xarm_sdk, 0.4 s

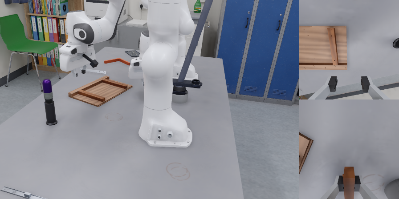R 185 -47 48, -1 0 -100, -97 -26 1, 16. L 469 181 161, 1 -1 -100, 33 94 0, 45. Camera -71 1325 632, 15 -89 -44, -98 -19 5
right.set_servo_cartesian([184.5, -47.4, 48.1, 179.4, -0.1, -74.9])
right.set_gripper_position(175)
left.set_servo_cartesian([469.0, 181.2, 161.1, -179.8, 0.7, 160.9])
left.set_gripper_position(473)

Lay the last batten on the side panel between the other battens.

right.set_servo_cartesian([228.3, -47.8, 92.0, 179.2, 1.5, -72.7])
right.set_gripper_position(4)
left.set_servo_cartesian([468.8, 177.9, 165.1, -178.8, 0.3, 161.4])
left.set_gripper_position(505)
